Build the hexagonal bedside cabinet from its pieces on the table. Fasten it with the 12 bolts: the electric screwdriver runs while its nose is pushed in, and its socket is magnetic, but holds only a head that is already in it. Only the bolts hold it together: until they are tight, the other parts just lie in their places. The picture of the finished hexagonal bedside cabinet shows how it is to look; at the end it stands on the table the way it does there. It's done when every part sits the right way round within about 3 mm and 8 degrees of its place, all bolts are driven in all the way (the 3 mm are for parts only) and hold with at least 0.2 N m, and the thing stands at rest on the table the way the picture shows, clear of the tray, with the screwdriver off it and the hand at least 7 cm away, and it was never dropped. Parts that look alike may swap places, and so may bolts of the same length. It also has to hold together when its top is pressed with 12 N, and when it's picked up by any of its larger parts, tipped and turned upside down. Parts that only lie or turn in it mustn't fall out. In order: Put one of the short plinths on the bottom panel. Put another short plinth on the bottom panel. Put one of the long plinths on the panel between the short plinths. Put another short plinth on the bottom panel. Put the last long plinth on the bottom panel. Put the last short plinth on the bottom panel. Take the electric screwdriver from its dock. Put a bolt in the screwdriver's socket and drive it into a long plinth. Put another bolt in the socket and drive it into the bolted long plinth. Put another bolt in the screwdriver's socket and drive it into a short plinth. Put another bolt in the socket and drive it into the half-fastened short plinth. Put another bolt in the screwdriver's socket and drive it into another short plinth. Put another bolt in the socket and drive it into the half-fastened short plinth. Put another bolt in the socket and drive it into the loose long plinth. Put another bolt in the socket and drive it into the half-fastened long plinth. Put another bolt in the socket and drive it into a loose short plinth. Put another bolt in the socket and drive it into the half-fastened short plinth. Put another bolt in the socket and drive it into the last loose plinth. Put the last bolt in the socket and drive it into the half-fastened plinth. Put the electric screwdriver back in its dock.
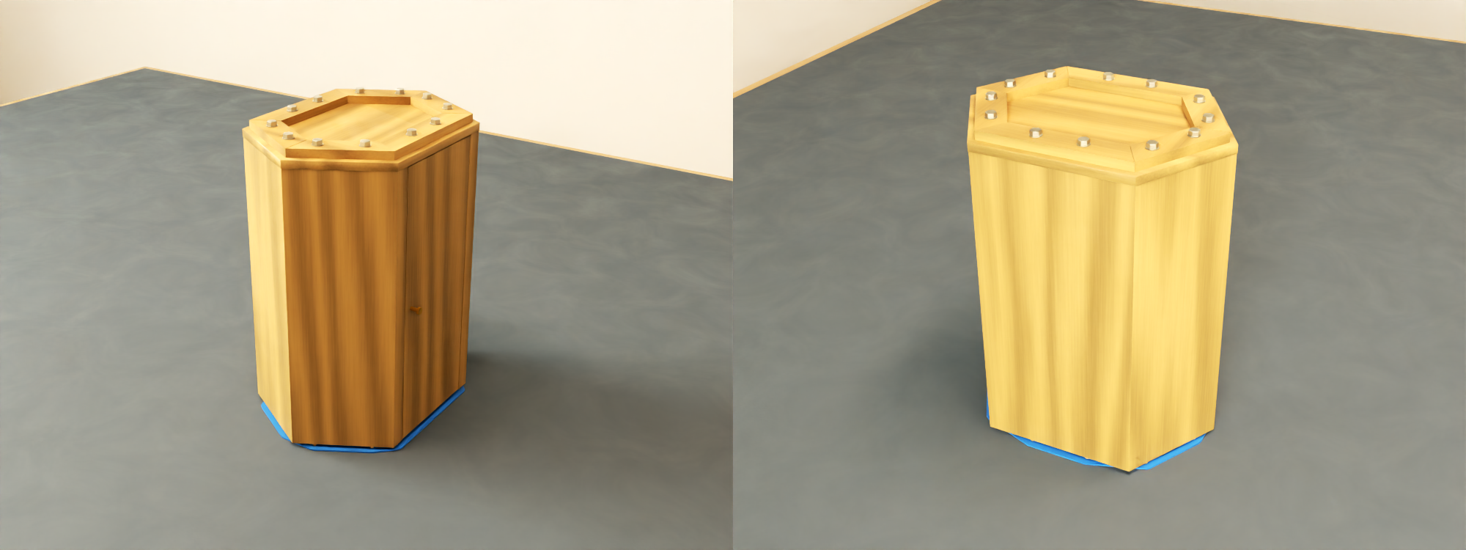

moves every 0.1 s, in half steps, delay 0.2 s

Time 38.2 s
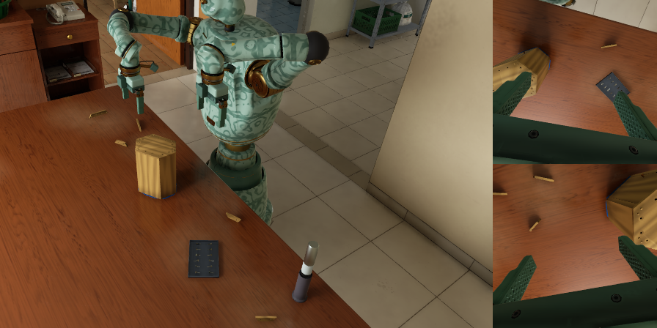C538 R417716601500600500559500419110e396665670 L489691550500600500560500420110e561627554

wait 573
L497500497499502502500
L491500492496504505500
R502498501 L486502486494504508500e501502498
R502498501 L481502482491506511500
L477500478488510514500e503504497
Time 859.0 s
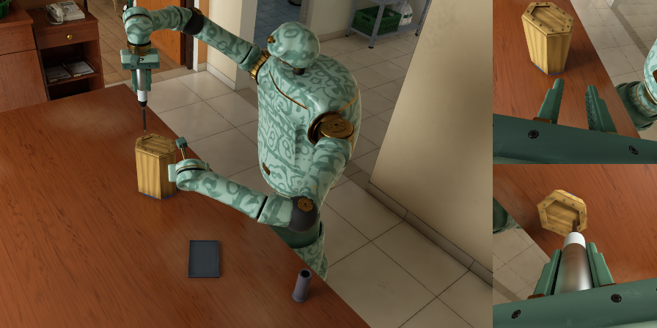C538 R433679566500600500403500475030e466643627 L477712508487562577599500517030e552693450

R484518513 L569490415449502489500
R493520505 L567490418450502491500
R500518503 L568490419450500491500
L571488419451500490500
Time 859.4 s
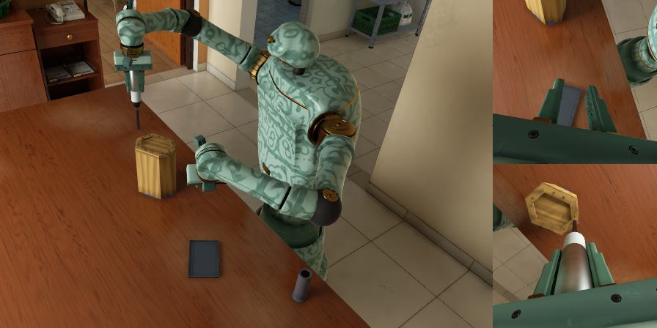C538 R427683570501600500403501476030e465645629 L491710490491585551598500517030e563681445

L572486417451500490500
L567488418452502491500
L555490426460502492500
L540490447470500493500
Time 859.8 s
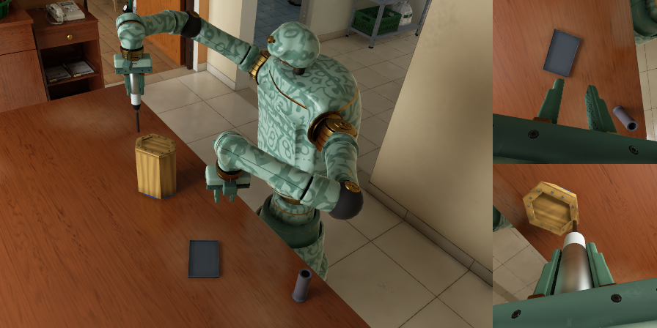C538 R427685570500600500403500476030e464647630 L506708472496598519598501517030e574673443

L525494471480500496500
L512498489
hold
hold
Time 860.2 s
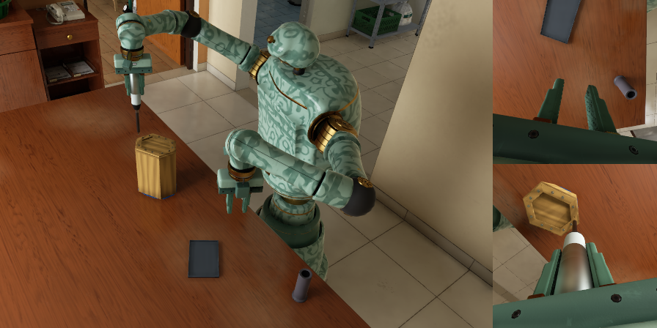C538 R427685570500600500403500476030e464647630 L513707463499600501599501517030e581669443

hold
L502498501
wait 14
R501498498
R503506497
R504516495
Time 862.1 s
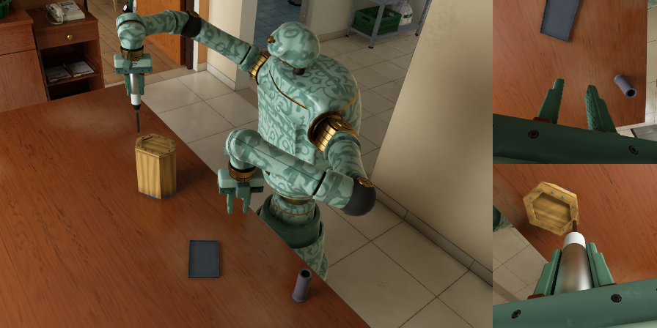C538 R427685570500600500403500476030e464647630 L513707463500600500599500517030e581669443

R503518497
R501514498
R503510500
R502506501
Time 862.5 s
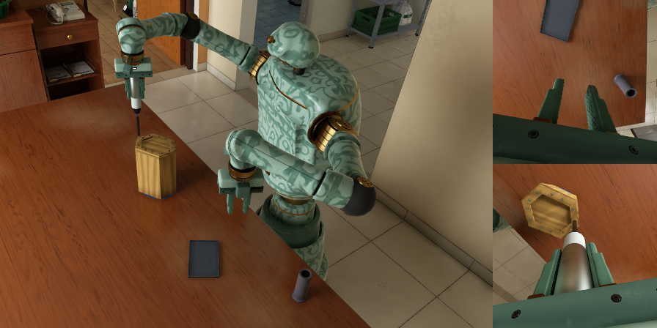C538 R427689569500600500403500476030e463648630 L513707463500600500599500517030e581669443

R500506503
R500506503
R502506501
R502506501
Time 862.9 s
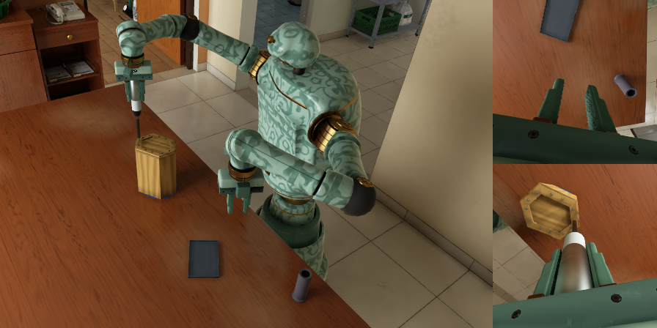C538 R427691569500600500403500476030e463650631 L513707462500600500599500517030e581669443

hold
hold
R502504501
hold
hold
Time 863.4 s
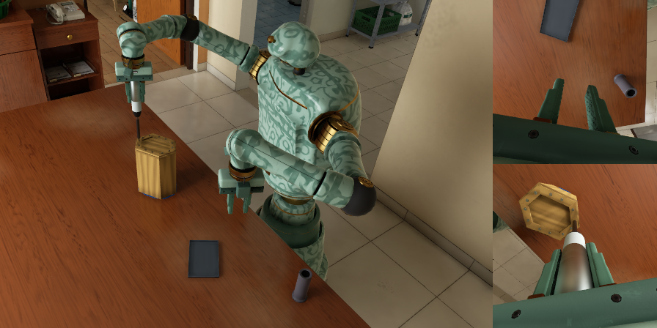C538 R427692569500600500403500476030e462650631 L513707463500600500599500517030e581669443

hold
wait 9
R503502500
hold
R504502498
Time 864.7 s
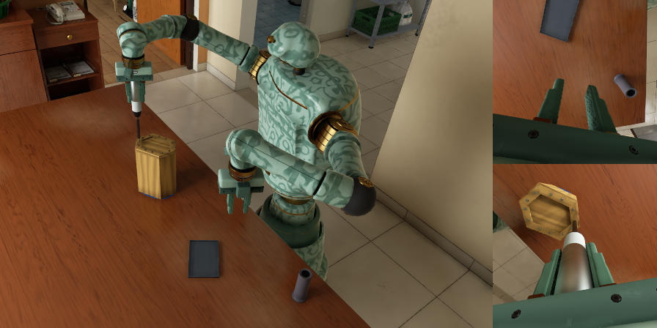C538 R427692569500600500403500476030e462650631 L513707463500600500599500517030e581669443

hold
R504502498
hold
hold
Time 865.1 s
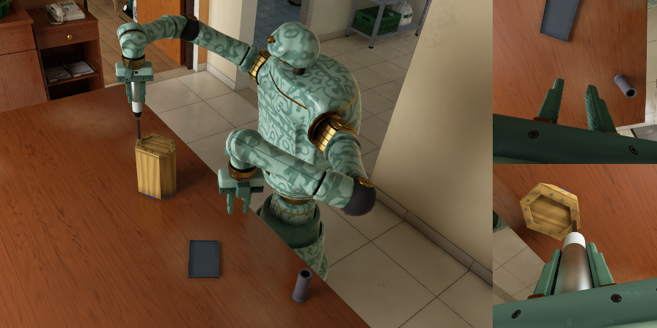C538 R428692569500600500403500476030e462650631 L513707463500600500599500517030e581669443

hold
R502498501498500499500
hold
R500498503
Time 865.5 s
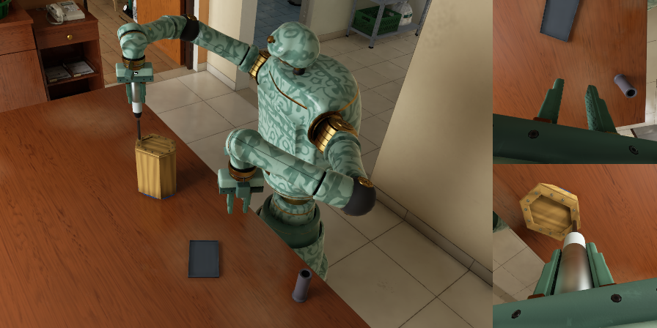C538 R428692569500600500403500476030e462650631 L513707463500600500599500517030e581669443

hold
R499498502
hold
hold
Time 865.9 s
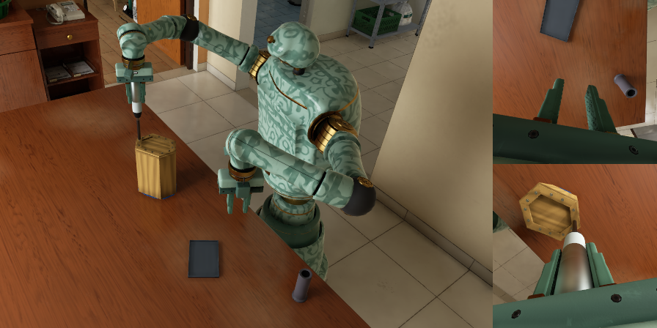C538 R428692569500600500403500476030e462651631 L513707462500600500599500517030e581669443

hold
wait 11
R502498501
R502502501
R503506500
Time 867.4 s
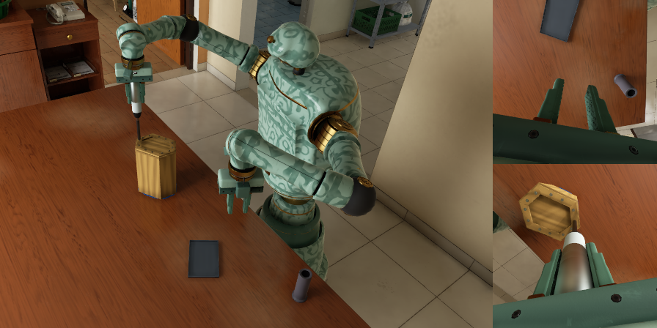C538 R427693569501600500403501476030e462651631 L513707463500600500599500517030e581669443

R503508500
R501510498
R500512500
hold
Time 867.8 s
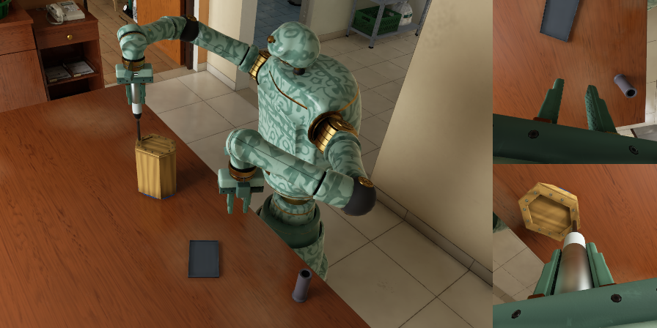C538 R428694569500600500403500476030e462651632 L513707463500600500599500517030e581669443

hold
R501506498
hold
R501508498
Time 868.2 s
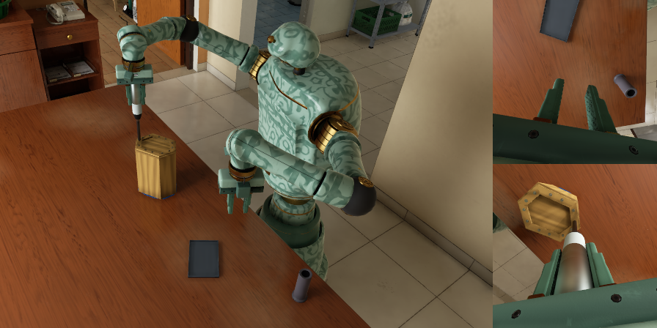C538 R428694569500600500403500476030e462652632 L513707463500600500599500517030e581669443

R500508500
hold
hold
hold
